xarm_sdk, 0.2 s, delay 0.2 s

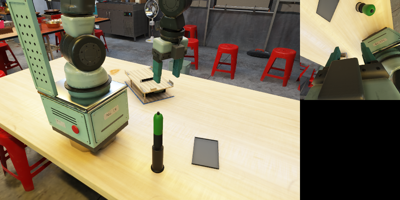R 102 -290 313, 7 12 -99, -90 43 -1, 66. Camera -430 -567 579, 72 46 -51, 54 -84 -1
arm.set_servo_cartesian([101.6, -289.5, 312.7, -179.4, 7.7, -115.2])
arm.set_gripper_position(596)

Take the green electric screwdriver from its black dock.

arm.set_servo_cartesian([38.9, -308.0, 290.0, -178.4, 2.8, -99.1])
